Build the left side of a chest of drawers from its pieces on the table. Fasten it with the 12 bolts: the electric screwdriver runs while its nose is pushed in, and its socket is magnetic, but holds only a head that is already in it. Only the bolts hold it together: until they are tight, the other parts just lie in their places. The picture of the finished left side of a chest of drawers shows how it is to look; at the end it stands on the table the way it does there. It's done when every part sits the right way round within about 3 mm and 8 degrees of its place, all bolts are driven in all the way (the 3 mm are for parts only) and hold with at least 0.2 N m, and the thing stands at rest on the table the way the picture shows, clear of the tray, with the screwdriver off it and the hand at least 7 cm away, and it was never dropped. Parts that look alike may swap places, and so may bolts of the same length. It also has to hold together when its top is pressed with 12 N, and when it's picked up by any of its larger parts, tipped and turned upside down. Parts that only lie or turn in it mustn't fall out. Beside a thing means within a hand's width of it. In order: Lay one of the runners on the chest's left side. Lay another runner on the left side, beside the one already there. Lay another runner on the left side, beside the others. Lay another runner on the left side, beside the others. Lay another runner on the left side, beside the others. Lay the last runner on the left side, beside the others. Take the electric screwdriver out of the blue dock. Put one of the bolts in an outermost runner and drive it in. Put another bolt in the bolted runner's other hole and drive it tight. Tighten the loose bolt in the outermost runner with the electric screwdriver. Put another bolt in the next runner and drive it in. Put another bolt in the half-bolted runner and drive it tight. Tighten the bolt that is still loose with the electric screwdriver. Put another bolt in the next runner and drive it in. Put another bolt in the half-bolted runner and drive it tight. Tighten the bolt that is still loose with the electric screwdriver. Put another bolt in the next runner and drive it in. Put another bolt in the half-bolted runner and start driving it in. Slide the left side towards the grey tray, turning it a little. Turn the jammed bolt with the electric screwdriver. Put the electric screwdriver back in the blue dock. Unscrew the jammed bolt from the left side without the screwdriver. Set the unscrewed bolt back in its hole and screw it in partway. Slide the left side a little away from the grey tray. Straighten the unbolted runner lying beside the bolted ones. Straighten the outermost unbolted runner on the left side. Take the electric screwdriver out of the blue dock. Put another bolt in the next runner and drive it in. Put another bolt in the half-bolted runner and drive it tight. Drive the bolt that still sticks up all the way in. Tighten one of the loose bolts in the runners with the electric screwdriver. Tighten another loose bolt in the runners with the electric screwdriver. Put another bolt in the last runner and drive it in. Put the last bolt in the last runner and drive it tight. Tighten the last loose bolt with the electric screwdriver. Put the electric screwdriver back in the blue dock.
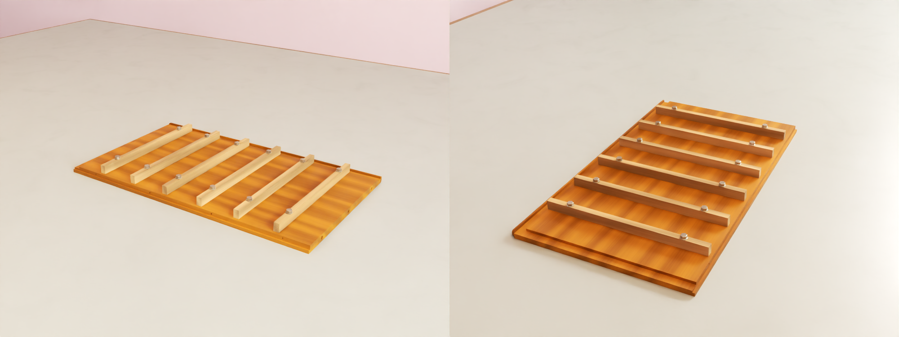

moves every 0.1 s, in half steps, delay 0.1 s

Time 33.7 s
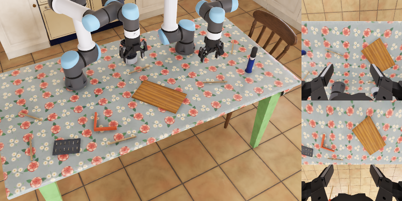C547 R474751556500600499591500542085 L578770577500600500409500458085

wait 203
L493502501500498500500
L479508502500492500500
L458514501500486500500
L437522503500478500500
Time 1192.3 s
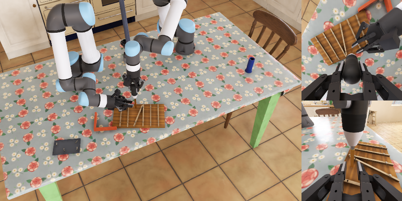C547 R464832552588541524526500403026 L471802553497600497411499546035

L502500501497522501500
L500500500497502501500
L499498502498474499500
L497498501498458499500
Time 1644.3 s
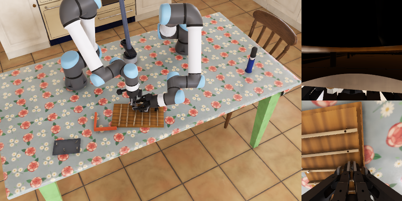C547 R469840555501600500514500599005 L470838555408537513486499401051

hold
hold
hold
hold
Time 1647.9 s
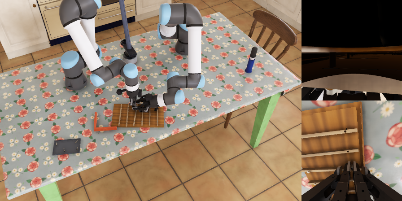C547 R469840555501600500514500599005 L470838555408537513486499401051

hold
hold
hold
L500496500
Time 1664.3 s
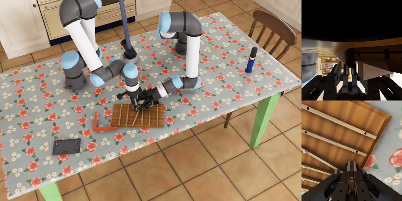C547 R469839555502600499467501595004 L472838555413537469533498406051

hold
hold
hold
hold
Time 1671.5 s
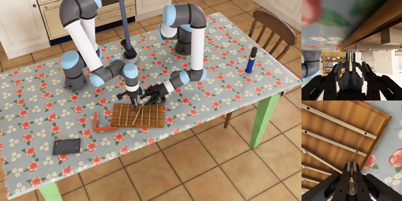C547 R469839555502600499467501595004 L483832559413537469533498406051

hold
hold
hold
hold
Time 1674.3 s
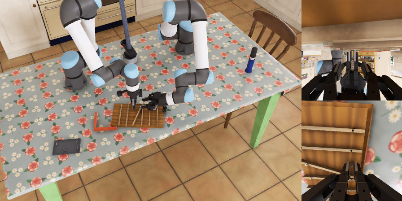C547 R469839555501600500501500600010 L483832553408537516482499402051

R500500500500522500500 L498500490501524498500
R502500501500522500500 L498500490500524500500
R501500503500522500500 L498502490500524500500
R499500502500522500500 L496500489500524500500
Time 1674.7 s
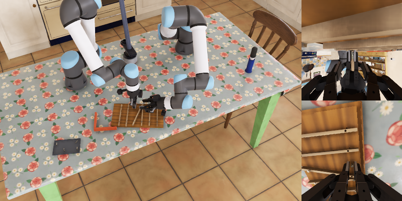C547 R469839555500600499518500598010 L482832551413537531466499406051

R500500500500522500500 L495500491500524500500
R500500500500522500500 L494500493500522500500
R499500502500522500500 L495500491503522499500
R500500500501522498500 L495502491503524499500
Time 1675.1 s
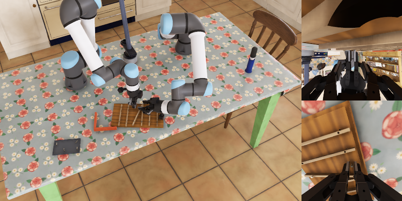C547 R469839556500600499535501594010 L481832549419537546450499413051

R502500501501522498500 L495502491500524500500
R502500501500524500500 L493500490499522502500
R501500503500524500500 L495500496502516501500
R499500502500522500500
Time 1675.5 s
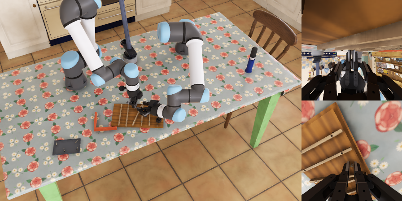C547 R470839556501600499551500586010 L480832548428538558437499423051

R500500500500522500500
R500500500500522500500
R500502500500514500500
R500500500
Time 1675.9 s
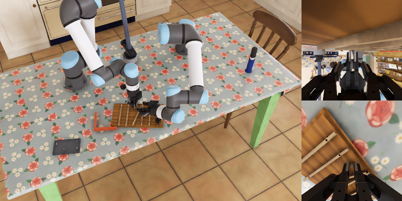C547 R470839556501600499564500577010 L480832548429537560435500424051

hold
R500500500500500500500
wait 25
R500498500
R499496502
hold
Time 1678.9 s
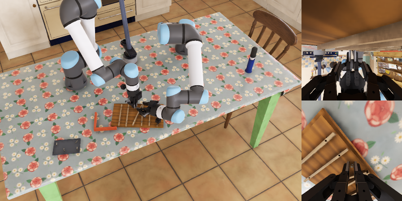C547 R470839556501600499565500576010 L480832548429537560435500424051

hold
R500502500500500500503
hold
R500500500500500500497
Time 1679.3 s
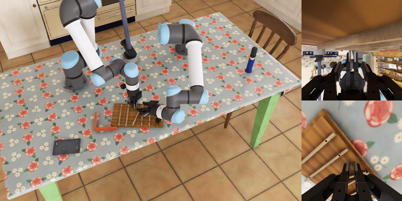C547 R469839556501600499565500576011 L480832548429537560435500424051

hold
hold
hold
hold
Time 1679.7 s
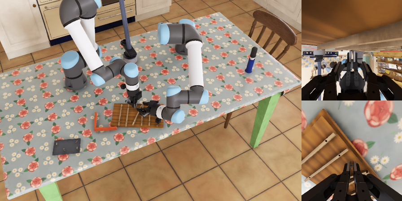C547 R469839556501600499565500576006 L480832548429537560435500424051

hold
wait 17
R500502500
R500504500
hold
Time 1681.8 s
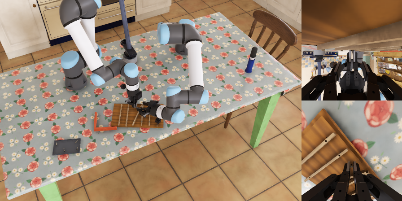C547 R469839556501600499565500576006 L480832548429537560435500424051

R500504500
hold
R500502500
hold
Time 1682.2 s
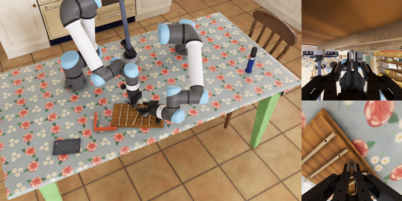C547 R469840556501600499565500576006 L480832548429537560435500424051

hold
hold
hold
hold
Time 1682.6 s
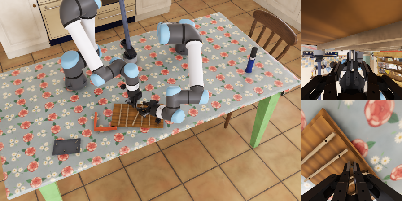C547 R470840556501600499565500576006 L480832548429537560435500424051

hold
hold
hold
hold
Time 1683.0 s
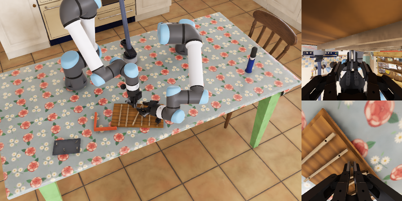C547 R470840556501600499565500576006 L480832548429537560435500424051

hold
hold
hold
hold
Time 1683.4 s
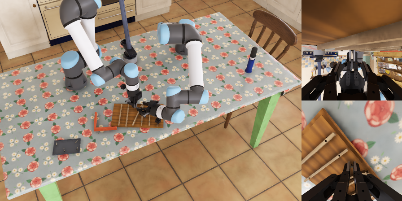C547 R470840556501600499565500576006 L480832548429537560435500424051

hold
hold
hold
hold
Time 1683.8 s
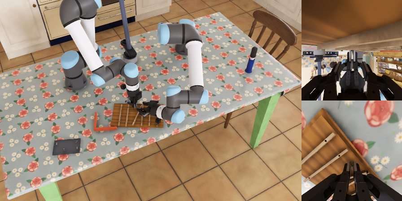C547 R470840556501600499565500576006 L480832548429537560435500424051

hold
hold
hold
hold
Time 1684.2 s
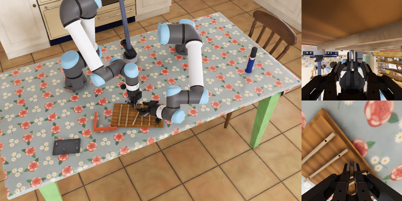C547 R470840556501600499565500576006 L480832548429537560435500424051

hold
hold
hold
R500502500502500501494
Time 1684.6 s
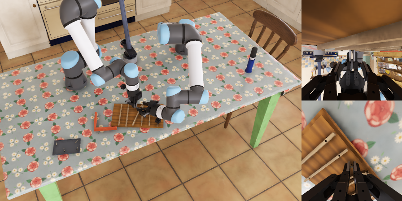C547 R470840556501600499565500576006 L480832548429537560435500424051

hold
R500502500500500500500
hold
hold
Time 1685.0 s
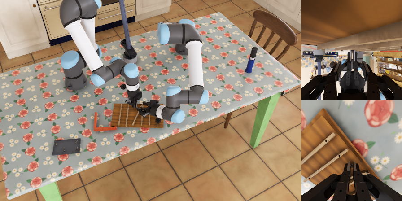C547 R469840556501600500565500576004 L480832548429537560435500424051

hold
hold
hold
hold
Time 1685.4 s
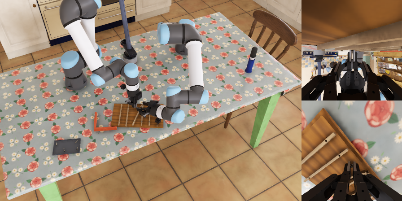C547 R469840556501600500565500576004 L480832548429537560435500424051

hold
hold
hold
hold
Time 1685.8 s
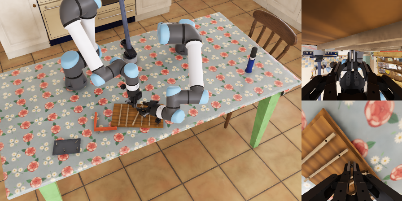C547 R469840556501600500565500576004 L480832548429537560435500424051

hold
hold
hold
hold
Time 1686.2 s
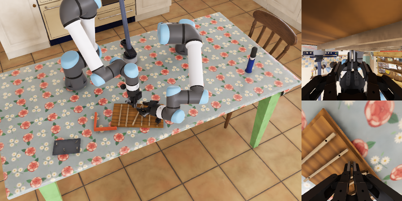C547 R469840556501600500565500576004 L480832548429537560435500424051

hold
hold
hold
hold
